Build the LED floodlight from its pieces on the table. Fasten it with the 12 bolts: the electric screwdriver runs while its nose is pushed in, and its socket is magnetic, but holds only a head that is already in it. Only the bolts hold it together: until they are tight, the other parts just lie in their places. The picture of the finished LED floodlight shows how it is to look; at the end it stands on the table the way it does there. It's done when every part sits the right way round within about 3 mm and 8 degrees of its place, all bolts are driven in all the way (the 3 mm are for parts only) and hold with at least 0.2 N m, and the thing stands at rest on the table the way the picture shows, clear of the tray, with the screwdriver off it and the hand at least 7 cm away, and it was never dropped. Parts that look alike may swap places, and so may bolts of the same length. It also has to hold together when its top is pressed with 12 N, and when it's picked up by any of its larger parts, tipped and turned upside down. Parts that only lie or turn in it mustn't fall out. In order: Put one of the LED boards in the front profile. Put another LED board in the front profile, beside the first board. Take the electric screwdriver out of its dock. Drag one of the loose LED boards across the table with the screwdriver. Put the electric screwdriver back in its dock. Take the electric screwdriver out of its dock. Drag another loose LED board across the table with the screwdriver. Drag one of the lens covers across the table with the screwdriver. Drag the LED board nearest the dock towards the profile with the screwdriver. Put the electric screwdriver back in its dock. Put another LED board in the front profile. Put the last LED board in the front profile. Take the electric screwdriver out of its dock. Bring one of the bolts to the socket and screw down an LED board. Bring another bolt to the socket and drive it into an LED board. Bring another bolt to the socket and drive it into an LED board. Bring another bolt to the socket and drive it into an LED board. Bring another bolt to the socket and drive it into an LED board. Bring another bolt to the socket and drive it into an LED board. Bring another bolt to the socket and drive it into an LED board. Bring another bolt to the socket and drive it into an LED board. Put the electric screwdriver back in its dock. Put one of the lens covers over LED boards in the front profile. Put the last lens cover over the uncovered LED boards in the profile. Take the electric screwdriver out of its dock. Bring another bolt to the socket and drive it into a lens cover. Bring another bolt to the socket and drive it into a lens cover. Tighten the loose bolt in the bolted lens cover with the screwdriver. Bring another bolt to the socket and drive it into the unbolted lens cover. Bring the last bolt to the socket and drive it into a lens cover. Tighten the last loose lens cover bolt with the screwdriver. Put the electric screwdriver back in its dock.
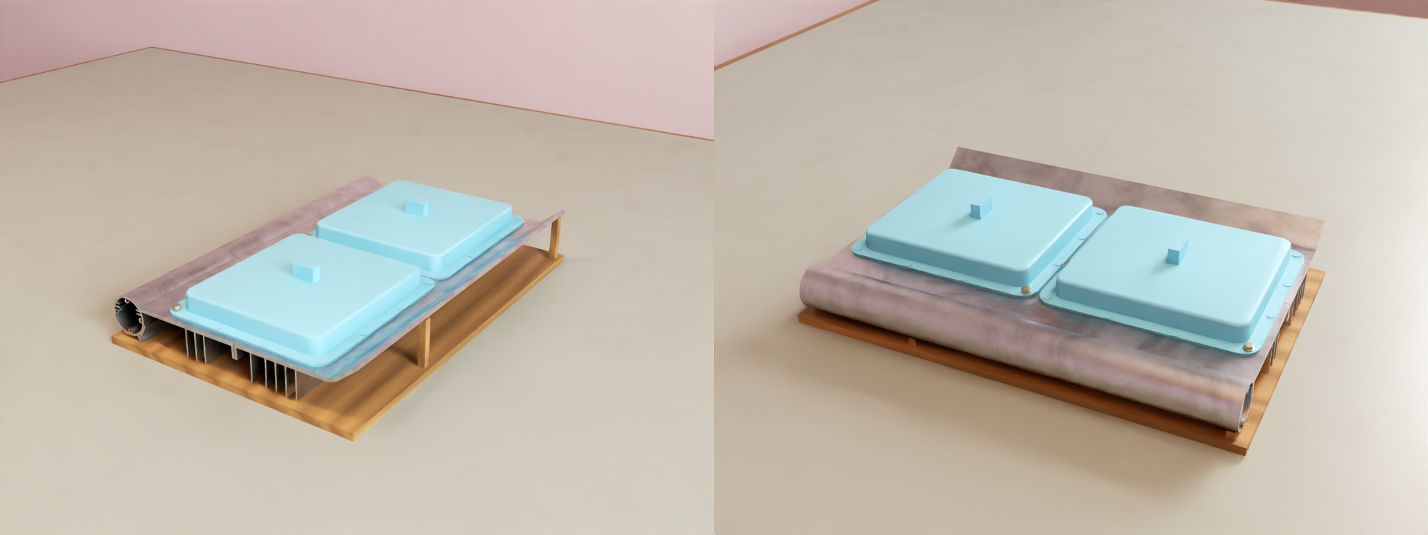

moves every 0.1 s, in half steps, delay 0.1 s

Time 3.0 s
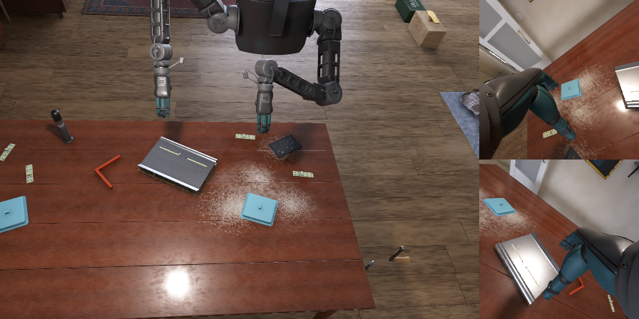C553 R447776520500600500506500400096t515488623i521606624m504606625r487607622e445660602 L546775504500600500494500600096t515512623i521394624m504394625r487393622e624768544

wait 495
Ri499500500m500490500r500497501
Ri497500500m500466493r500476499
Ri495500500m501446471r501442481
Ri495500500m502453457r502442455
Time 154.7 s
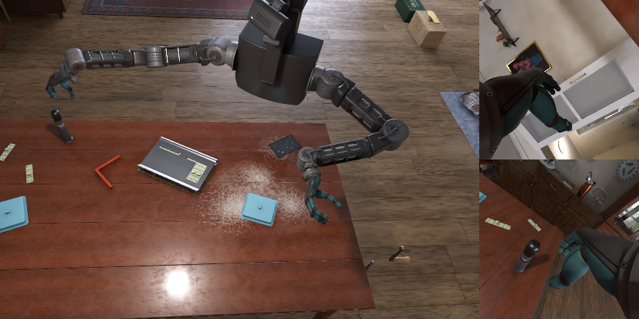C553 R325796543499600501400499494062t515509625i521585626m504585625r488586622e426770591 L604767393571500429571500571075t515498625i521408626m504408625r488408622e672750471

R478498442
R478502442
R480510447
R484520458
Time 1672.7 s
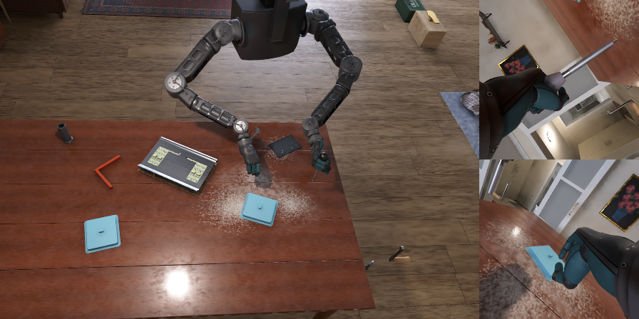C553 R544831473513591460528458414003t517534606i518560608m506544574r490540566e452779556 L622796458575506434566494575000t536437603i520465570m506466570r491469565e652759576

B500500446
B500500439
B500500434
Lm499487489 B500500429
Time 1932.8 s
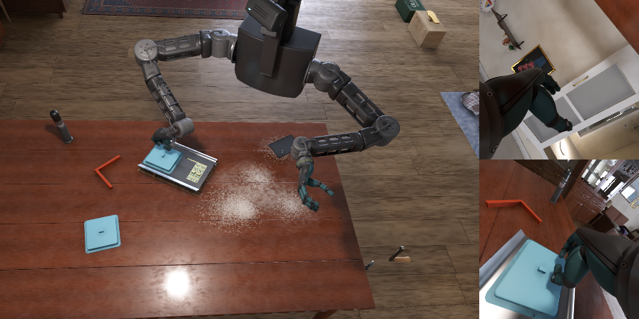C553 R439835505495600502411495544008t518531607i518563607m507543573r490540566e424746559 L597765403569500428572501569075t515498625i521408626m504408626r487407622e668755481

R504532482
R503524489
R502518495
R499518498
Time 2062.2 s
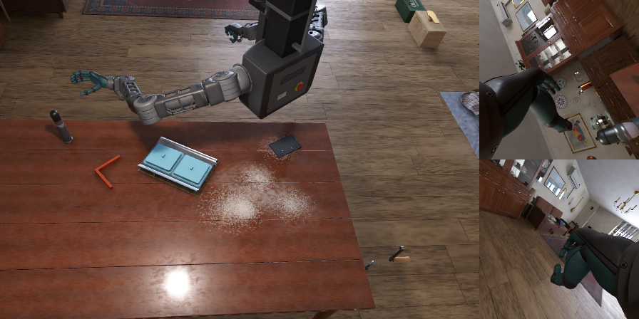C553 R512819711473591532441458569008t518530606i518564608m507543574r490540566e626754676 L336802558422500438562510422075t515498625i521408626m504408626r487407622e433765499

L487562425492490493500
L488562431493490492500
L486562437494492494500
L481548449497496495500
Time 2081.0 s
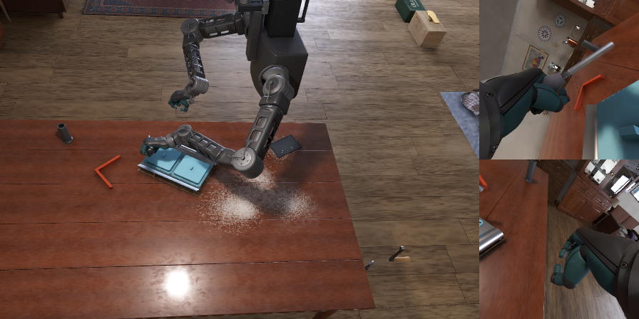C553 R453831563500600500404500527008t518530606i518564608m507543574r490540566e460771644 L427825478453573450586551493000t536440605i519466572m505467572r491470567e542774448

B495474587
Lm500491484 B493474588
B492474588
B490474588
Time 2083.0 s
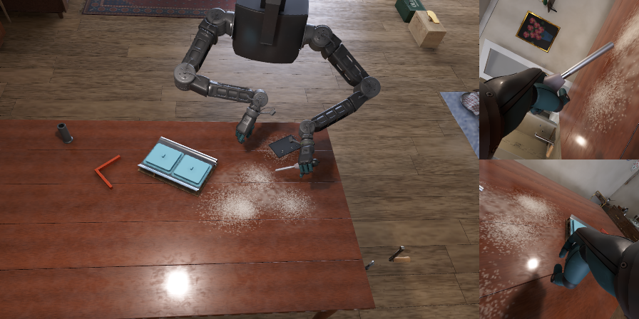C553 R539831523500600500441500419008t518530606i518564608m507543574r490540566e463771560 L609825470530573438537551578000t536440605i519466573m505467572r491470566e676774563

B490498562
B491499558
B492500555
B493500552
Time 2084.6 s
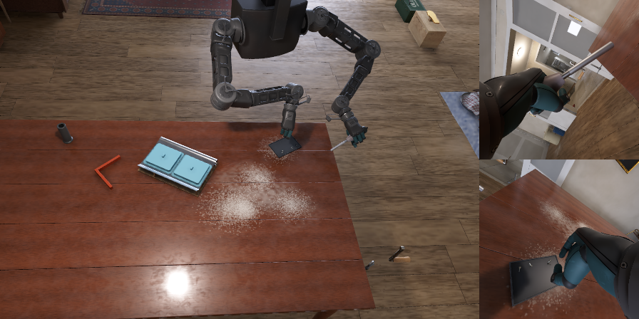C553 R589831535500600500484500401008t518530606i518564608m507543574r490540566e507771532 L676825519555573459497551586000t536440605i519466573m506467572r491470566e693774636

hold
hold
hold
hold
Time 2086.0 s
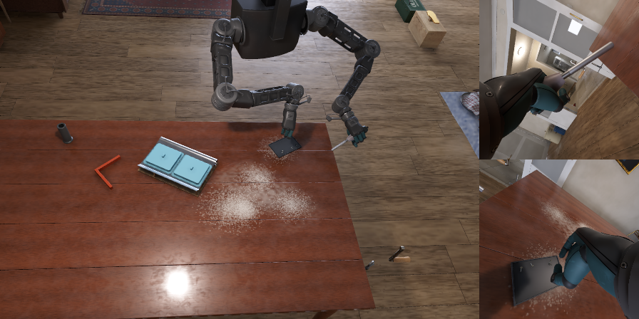C553 R590831535500600500485500401008t518530606i518564608m507543574r490540566e508771532 L677825520556572459497551586000t536440605i520466573m505467572r491470566e693774637

R475502487500492500500t500503499i500496499m500500497r500501498
R449504478500486500500r500500497
R428504473500478500500t500503499m500500497r500500497
R431506478500478500500t500503499i501498499m500500497r500500497e410474501
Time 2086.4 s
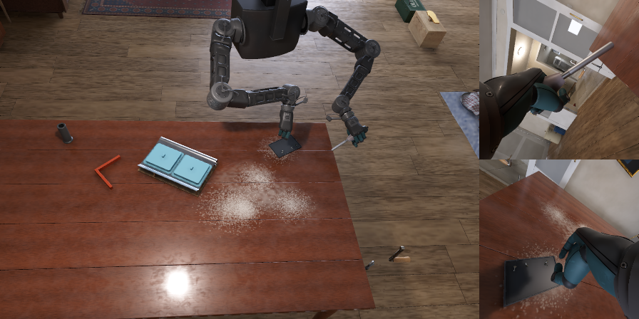C553 R584831532500600500491500400005t518532605i518560607m507543571r490541564e500769531 L677825520556572459497551586000t536440605i520466573m505467572r491470566e693774637

R452514487500484500500m500500497r500500497
R479516495500492500500t500502500i500498499m500500497r500500497 Li501489485
R493510499i500498500m500500497r500501497
Rt499498502i499502502m499500506r500500506
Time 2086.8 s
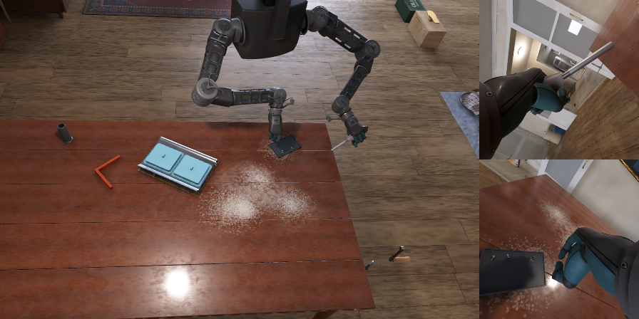C553 R573834529500600500503500400000t518536605i519558606m507543567r490540560e486766532 L677825520556572459497551586000t536440605i519466573m505467572r491470566e693774637

Rr500499506
Rm500500502r500500506
Rm500501502r500500502
hold
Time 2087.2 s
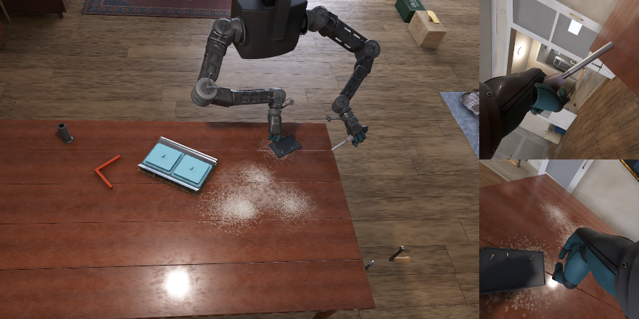C553 R573834529500600500503500400003t517534606i518560608m506543572r490540566e486766532 L677825520556572459497551586000t536440605i519466573m505467572r491470566e693774637

hold
Lm501491485
Lr500489486
hold
hold
hold
Lm500491485
hold
Lr499489486
Li500490485
hold
hold
Lm499491485
hold
Li501490485
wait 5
Lm500491484
hold
hold
hold
hold
Li502490485r499489486
hold
Lm501491485
hold
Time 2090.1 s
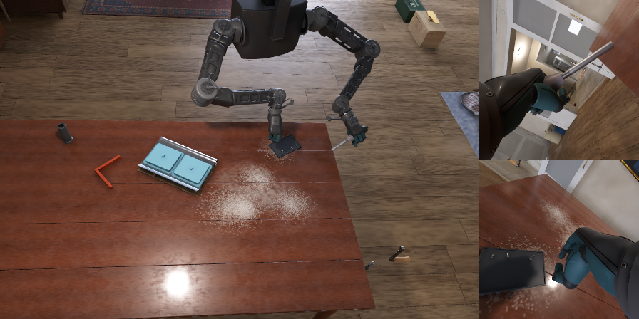C553 R573834529500600500503500400004t517534607i518561608m506544574r490540566e486766532 L677825520556572459497551586000t536440604i520466573m505467572r491470566e693774637

hold
hold
Li501490485
Lm500491485
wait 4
Lm499491485
hold
hold
hold
R502490499
R502474499
R504476500509488509500
R509502500522468524500
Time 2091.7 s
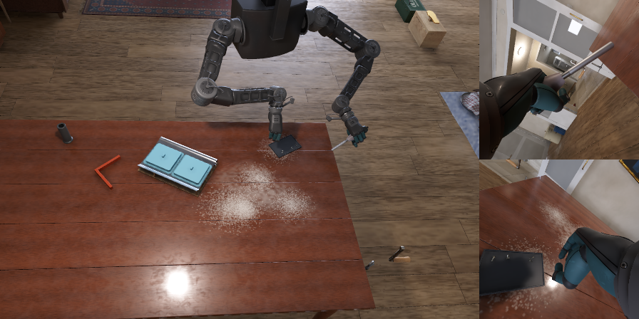C553 R573831529499600500504500400004t517534607i518561608m506544574r490540566e486765532 L677825520556572459497551586000t536440604i520466573m505467572r491470566e693774637

R516524500532450533500
R523534505538440532500e533484489 Lm500491485
R527534508543434525500
R528530505544432517500 Li501490485
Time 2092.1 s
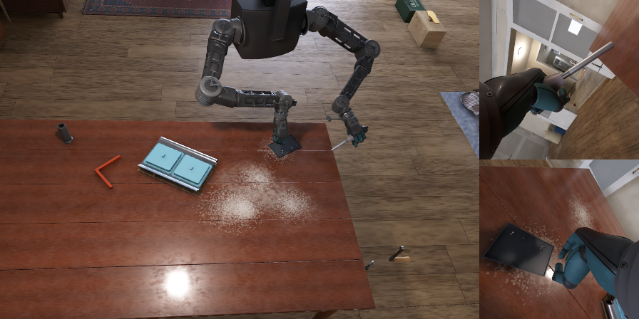C553 R577837531470593522542533416004t517534607i518561608m506544574r490540566e492762529 L677825520556572459497551586000t536440604i520466573m505467572r491470566e693775637

R530526504542430507500
R534522504541428496500
R539518501540426485500
R544518497536428474500
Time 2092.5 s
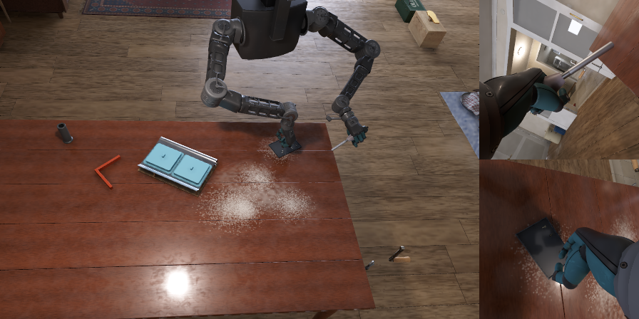C553 R584841532456585529576552462004t517534607i518561608m506544574r490540566e498765530 L677825520556572459497551586000t536440604i519466573m505467572r491470566e693775637

R548514492530432463500e516532509
R550512487524434453500
R551512481518440445500
R551516477512448441500
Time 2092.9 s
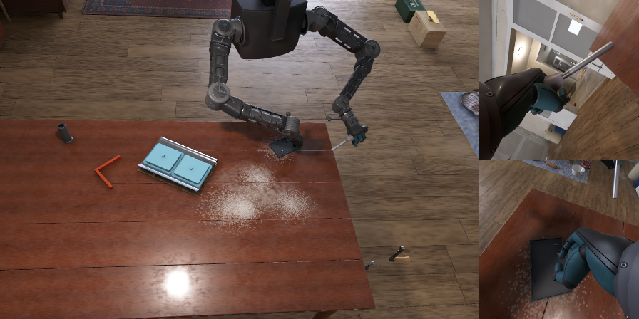C553 R595844530472592528596525513004t517534607i518561608m506544574r490540566e501773532 L677825520556572459497551586000t536440604i519466573m505467572r491470566e693775637

R540520478505464450500 L500498500m501491484
R525526487501480468500
R511524494500492487500
R504514498
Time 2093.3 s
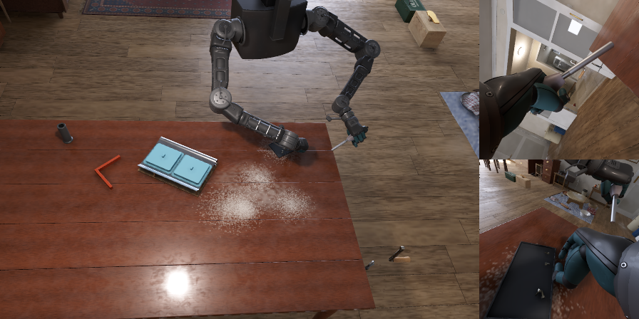C553 R602849527491596527595501530004t517534607i518561608m506544574r490540566e504782536 L677825520556572459497551586000t536440604i519466573m506467572r491470566e693775637

hold
R499500498
Lm500491485
hold
hold
hold
hold
hold
Lm499491485
hold
hold
hold
hold
hold
hold
hold
Lm500491485
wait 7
Li500490485
hold
Lm501491484
hold
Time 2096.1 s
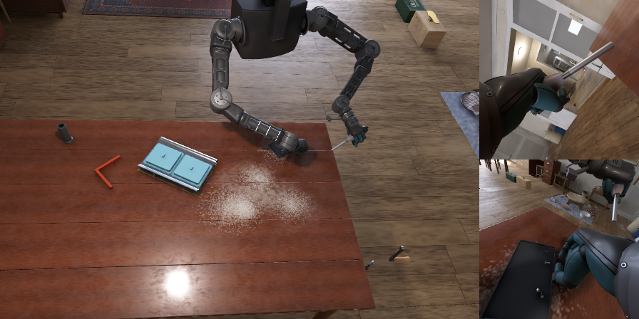C553 R602850526491596526595501530004t517534607i518561608m506544574r490540566e504782536 L677825520556572459497551586000t536440604i519466573m506467572r491470567e693775637

Li501490485
hold
hold
hold
hold
Lm500491485
Lr499489487
hold
hold
hold
Li502490485
hold
hold
hold
Lm499491484
Li501490485
Lr499489486
hold
hold
hold
hold
Lm500491485
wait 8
Lm501491485
hold
hold
hold
hold
hold
R497504511 Lm500491484
R492510523499498498500
R489516526
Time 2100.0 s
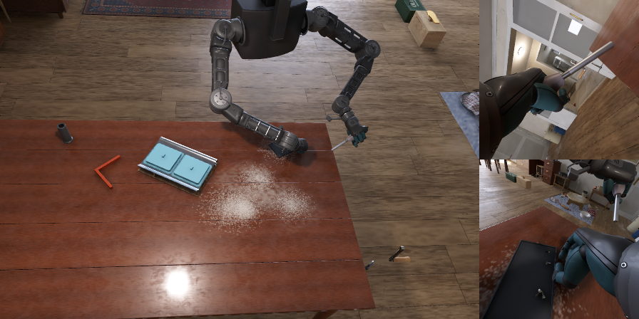C553 R601851529491596526595500531004t517534607i518561608m506544574r490540566e503783537 L677825520556572459497551586000t536440604i519466573m506467572r491470567e693775637

R491518521e490502503
R497518511
R499518503
R498514501
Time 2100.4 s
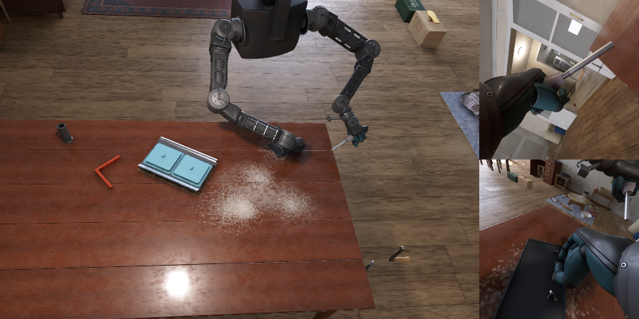C553 R600854531492596526595500531004t517534607i518561608m506544574r490540566e501783537 L677825520556572459497551586000t536440604i519466573m506467572r491470567e693774637

R500506500 Lm499491485r500490485
hold
R500504500
hold
Rt501500500
hold
Rt500504500i500495500 Lr499489486
hold
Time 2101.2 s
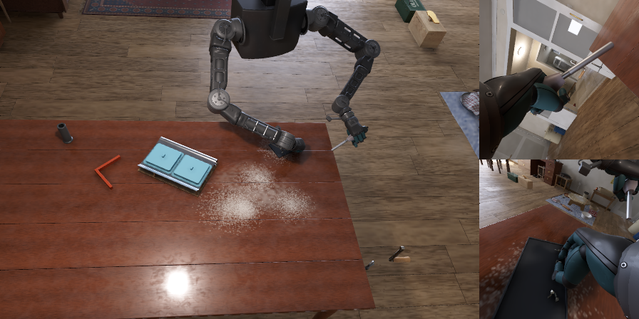C553 R600855532492596526595500531003t518534606i518560608m506544574r490540566e501784538 L677825520556572459497551586000t536440604i519466572m505467572r491470566e693774637

Ri501495500 Lm500490485
Rt500502500i501495500
hold
Rt500497500i500499500
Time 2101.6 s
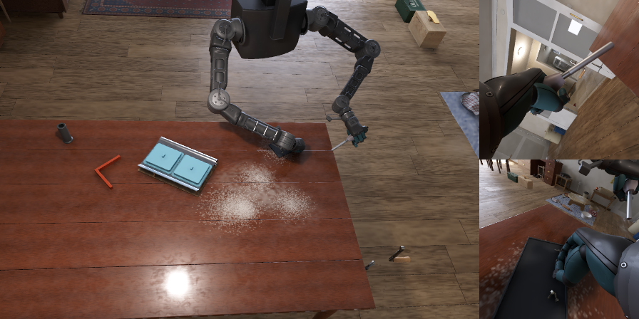C553 R600855532492596526595500531000t518538606i519553608m506544574r490540566e502784538 L677825520556572459497551586000t536440604i519466572m505467572r491470566e693774637

Rt500500499i500498499m500500499r500500499
Rt500502499i500497499m500500497r500500497
R499500498
R500494500m500500497r500500497
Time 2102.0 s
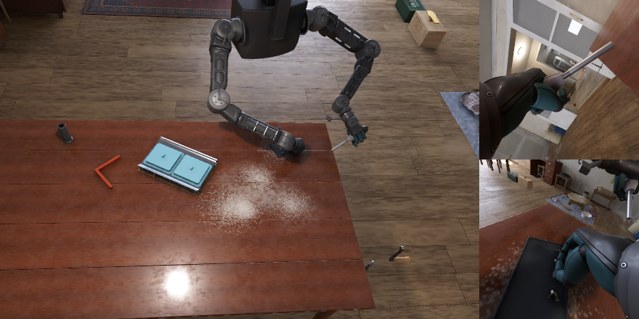C553 R600855532492596526595500531000t518538605i519551607m506544572r490540565e502784538 L677825520556572459497551586000t536440604i519466572m505467572r491470566e693774637

R500488500m500500497r500500497
R500482500t500503499m500500497
R499478498i500498499m500500497r500501498
R500480500r500501498
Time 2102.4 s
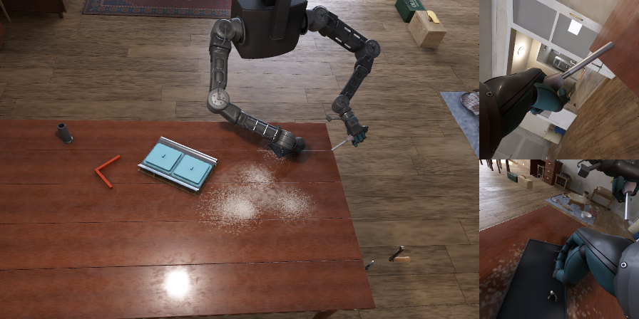C553 R600852532492596526595500531000t518538606i519551607m506544568r490540561e500783537 L677825520556572459497551586000t536440604i519466572m505467572r491470566e693774637

R500486500 Lm501491485
Rr500501499
hold
hold
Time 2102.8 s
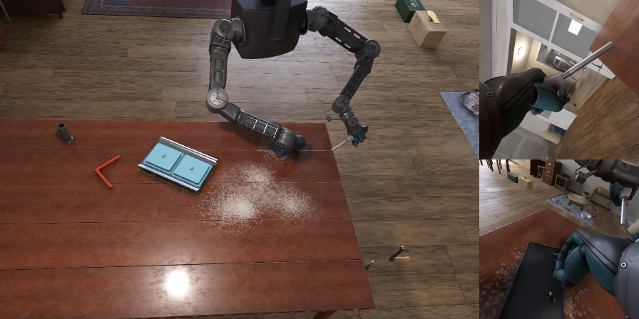C553 R600850532492596526595500531000t518538606i519551608m506544567r490542559e500782537 L677825520556572459497551586000t536440604i519466573m506467572r491470566e693774637

Lr499489487
hold
Lm500491485
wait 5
Lm499491485
hold
hold
R502506499
R500514500
R501516502
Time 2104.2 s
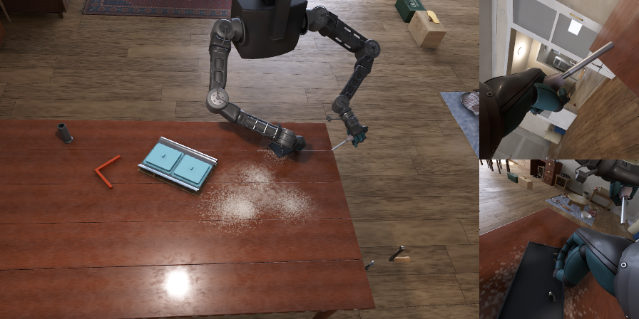C553 R600851532492596526595500531000t518538606i519551608m506544567r490542559e500783537 L677825520556572459497551586000t536440604i519466573m505467572r491470567e693774637

R501514502
R500512500
R499510498t500502499
Rt500501500i500499500 Lm500491484
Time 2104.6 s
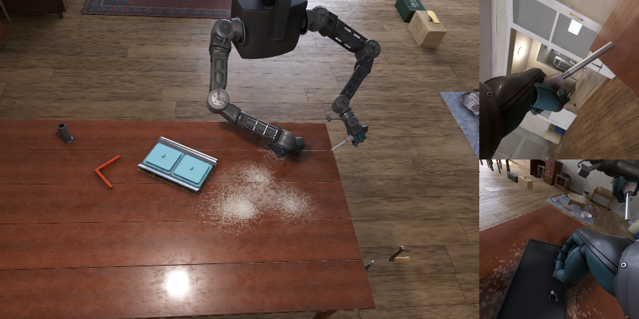C553 R600854532491596526595500531000t518538606i519551608m506544567r490542559e501784538 L677825520556572459497551586000t536440604i519466573m505467572r491470567e693774637

Rt500499500i500501500 Lr499489486
Rt500497500i500503500
Rt500494500i499506500
Rt500497500i499508500m500500502r500499503
